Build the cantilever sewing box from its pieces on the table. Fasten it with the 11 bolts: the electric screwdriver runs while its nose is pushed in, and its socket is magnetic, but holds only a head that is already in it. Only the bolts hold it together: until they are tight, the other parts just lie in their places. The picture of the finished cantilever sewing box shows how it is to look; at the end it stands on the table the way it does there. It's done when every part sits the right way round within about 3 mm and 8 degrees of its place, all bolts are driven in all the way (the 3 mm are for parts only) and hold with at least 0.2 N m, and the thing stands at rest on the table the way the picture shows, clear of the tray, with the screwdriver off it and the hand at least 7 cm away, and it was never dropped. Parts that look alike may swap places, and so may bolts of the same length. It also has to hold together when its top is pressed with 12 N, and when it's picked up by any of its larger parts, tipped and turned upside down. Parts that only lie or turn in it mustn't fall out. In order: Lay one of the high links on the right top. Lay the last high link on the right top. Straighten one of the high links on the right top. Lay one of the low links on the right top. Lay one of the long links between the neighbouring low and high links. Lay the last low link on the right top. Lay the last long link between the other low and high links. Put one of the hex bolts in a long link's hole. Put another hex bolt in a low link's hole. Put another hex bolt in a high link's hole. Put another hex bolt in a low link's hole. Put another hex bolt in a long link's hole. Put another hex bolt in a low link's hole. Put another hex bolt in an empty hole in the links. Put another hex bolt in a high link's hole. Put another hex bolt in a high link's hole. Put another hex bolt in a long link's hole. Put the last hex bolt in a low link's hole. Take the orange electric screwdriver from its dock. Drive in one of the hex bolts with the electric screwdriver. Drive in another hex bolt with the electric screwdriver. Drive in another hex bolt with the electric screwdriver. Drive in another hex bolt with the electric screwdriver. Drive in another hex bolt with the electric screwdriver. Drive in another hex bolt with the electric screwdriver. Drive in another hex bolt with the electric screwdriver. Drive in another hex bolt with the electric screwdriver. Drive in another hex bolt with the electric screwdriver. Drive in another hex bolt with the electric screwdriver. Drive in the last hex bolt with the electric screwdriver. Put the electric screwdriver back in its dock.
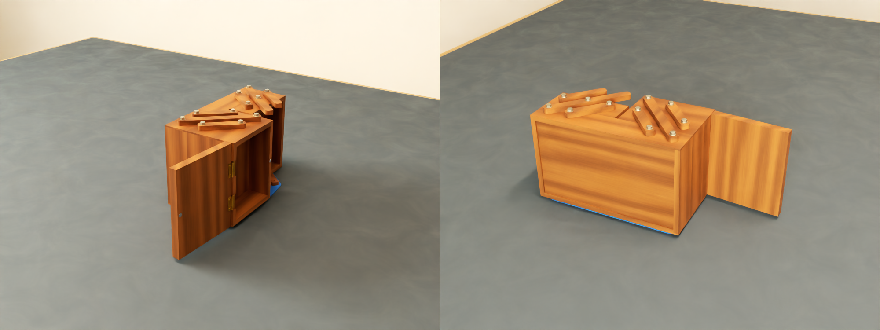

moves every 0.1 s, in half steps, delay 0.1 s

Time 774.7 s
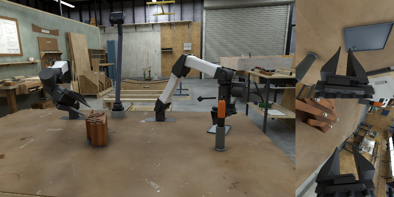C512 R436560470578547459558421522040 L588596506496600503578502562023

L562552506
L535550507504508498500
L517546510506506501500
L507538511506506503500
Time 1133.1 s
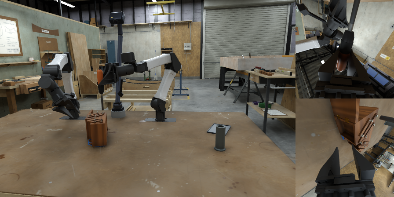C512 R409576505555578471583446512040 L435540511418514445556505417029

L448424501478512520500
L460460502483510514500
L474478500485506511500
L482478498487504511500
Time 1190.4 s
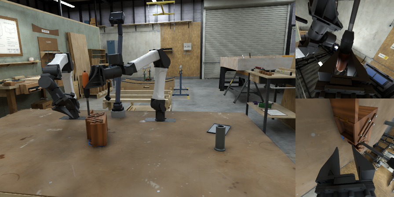C512 R409576505555578471583446512040 L423543493421515440561504421029

L491494491498500504500
L486494499505502509500
L484494501507504509500
L486494499505502509500
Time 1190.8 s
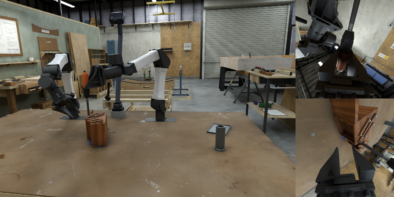C512 R409576505555578471583446512040 L423543493421514440561504421029

L493494491498500502500
L498494484490496495500
L500496482
L499496484
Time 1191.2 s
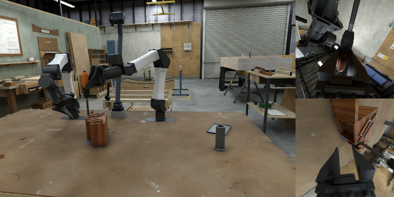C512 R409576505555578471583446512040 L423543493421514440561504421029

L493496491498500502500
L488496501505502507500
L486496503507504509500
L488496501507502507500
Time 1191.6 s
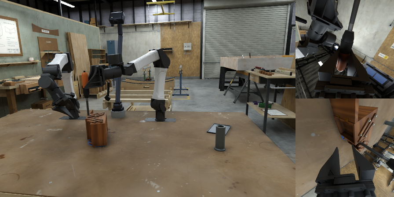C512 R409576505555578471583446512040 L423543493421514440561504421029

L495498491500500502500
L499498484492496495500
L502498482491496493500
L499498484492496495500
L495498491498500500500
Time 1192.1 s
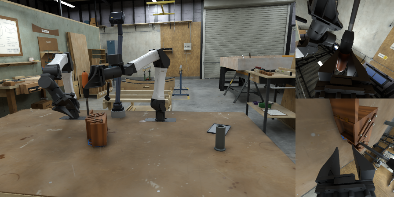C512 R409576505555578471583446512040 L423543493421514440561504421029

L488498499505502507500
L488498501507502507500
L488500499
L488500497506502505500
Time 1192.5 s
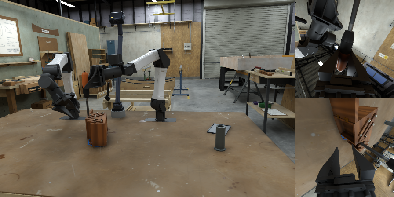C512 R409576505555578471583446512040 L423543493421514440561504421029

hold
hold
hold
hold
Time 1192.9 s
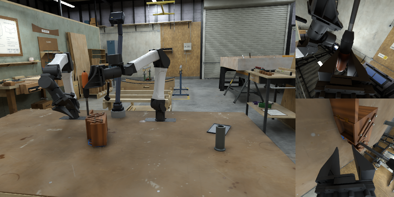C512 R409576505555578471583446512040 L422543493421514440561505421029

hold
hold
hold
hold
hold
hold
hold
hold
hold
hold
hold
hold
hold
hold
hold
hold
hold
hold
hold
hold
hold
hold
L492486499499502506500
L496448500491500513500
L502416500484500521500
L502410500482500520500
hold
hold
L500416500
L496434498485500515500
L492446497487500513500
L492450497
L492450495489500513500
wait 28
L496442498
L504428500487500515500
L508418505486500517500
L508416505
hold
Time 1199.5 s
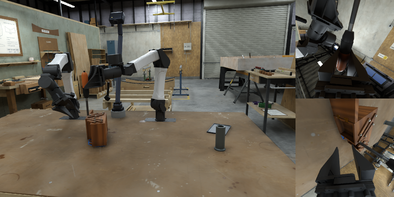C512 R409575505555578471583446512040 L423543493421514440561505421029

hold
hold
hold
hold
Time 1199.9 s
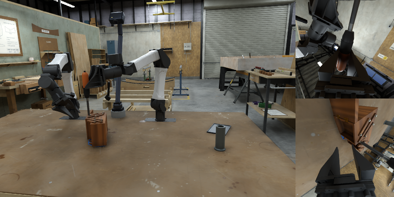C512 R409575505555578471583446512040 L423542494421515440561505421029

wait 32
L504416500
hold
hold
L504416502484500519500
hold
hold
hold
hold
hold
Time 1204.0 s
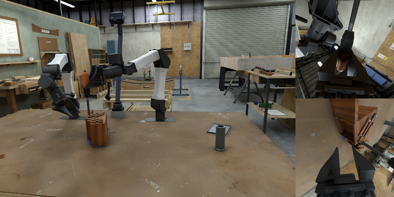C512 R409575505555578471583445512040 L423542494421514440561505421029

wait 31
L500426500486500517500
L494442495491500515500
L489456493495500516500
L489462491495500514500
L491468489493500509500
L495474487491498507500
L497480486490498503500
L499484484490496501500
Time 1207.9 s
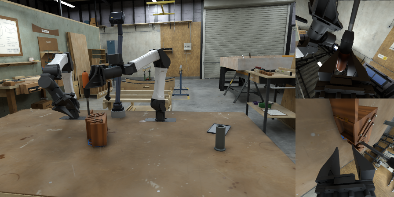C512 R409575505555578471583445512040 L423543494421515440561505421029

L497488486492498501500
L493488493497500506500
L488488501505502511500
L486488501
L488488499503502508500
L495490489496498502500
L500490482488496497500
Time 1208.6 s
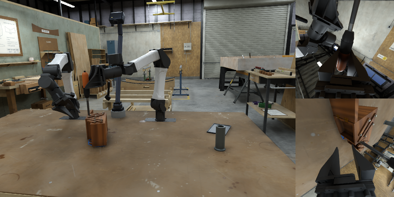C512 R409575505555578471583445512040 L423543494421515440561506421029

L502490480
L499492484490498499500
L493492493498500504500
L488492499505502511500
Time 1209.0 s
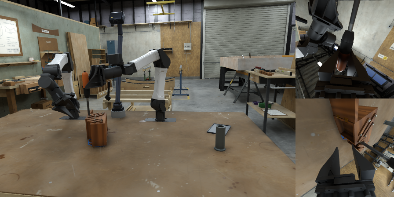C512 R409575505555578471583445512040 L423543493421515440561504421029

L486492501
L490492497503502508500
L497492490496498502500
L502492482490496497500
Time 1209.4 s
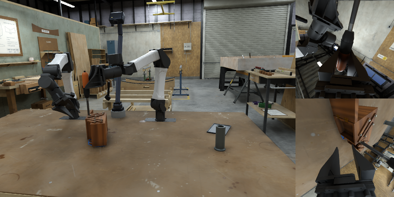C512 R409575505555578471583445512040 L423543494421515440561506421029

L502494482488496497500
L499494484492498499500
L493494493500500504500
L488494501505502509500
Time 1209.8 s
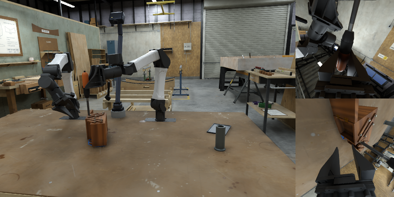C512 R409575505555578471583445512040 L423543493421515440561504421029

L488496501507502511500
L488496499505502509500
L495496489498498502500
L499496484490496497500
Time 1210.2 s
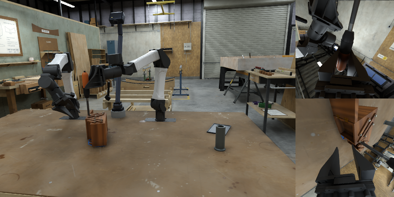C512 R409575505555578471583445512040 L423543493421515440561505421029

hold
L499492488492498499500
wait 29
L499506492496498496500
L502540500507500489500
L507580507518500480500
L517618514527500468500
L528654523536498457500
L537684530543498448500
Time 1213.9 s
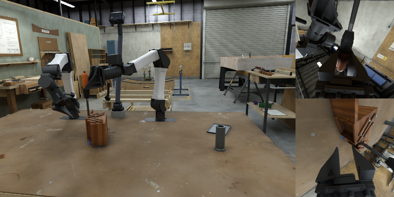C512 R409575505555578471583445512040 L423544493422516440561504421029

L543700536547498444500
L545700536549498444500
L547698536
hold
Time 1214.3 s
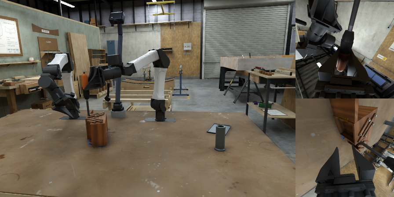C512 R409575505555578471583445512040 L423545493422518440561504421029

hold
L545694536
hold
L545694536
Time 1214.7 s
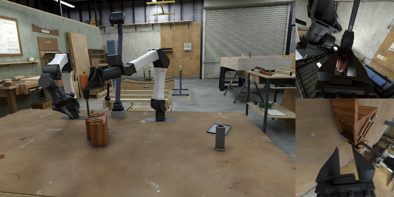C512 R409575505555578471583445512040 L423546493422518440561504421029

hold
hold
hold
L545694536
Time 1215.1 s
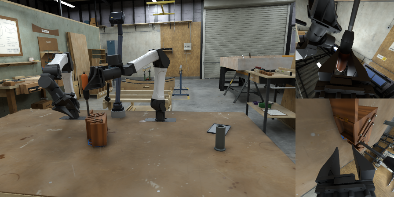C512 R409575505555578471583445512040 L423546493422518440561504421029

hold
L547694536
hold
L547694536
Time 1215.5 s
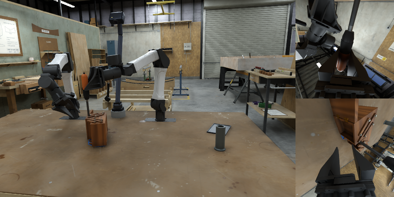C512 R409575505555578471583445512040 L423546493422518440561504421029

hold
hold
hold
L545694536
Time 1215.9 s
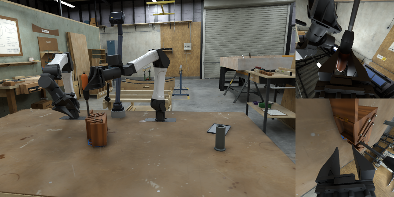C512 R409575505555578471583445512040 L423546493422518440562504421029

hold
hold
hold
L547694536547500446500
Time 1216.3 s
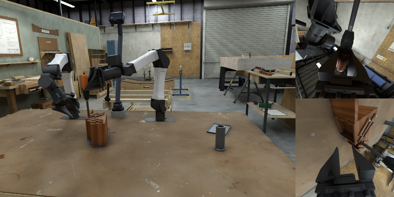C512 R409575505555578471583445512040 L423546493422518440562504421029

hold
hold
L547694538
hold
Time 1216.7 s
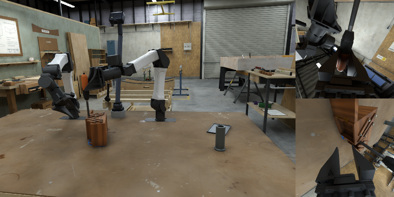C512 R409575505555578471583445512040 L423546493422519440562504421029

hold
L547694536
hold
hold
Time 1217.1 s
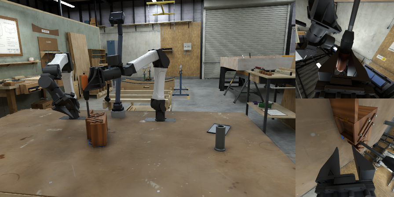C512 R409575505555578471583445512040 L423546493422519440562504421029

hold
hold
hold
hold
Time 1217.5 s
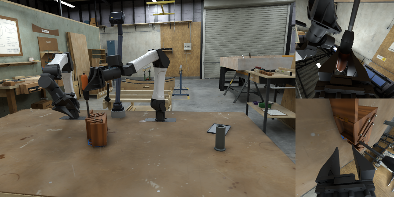C512 R409575505555578471583445512040 L423546493422519440562504421029

L545692536
hold
L547694538
hold
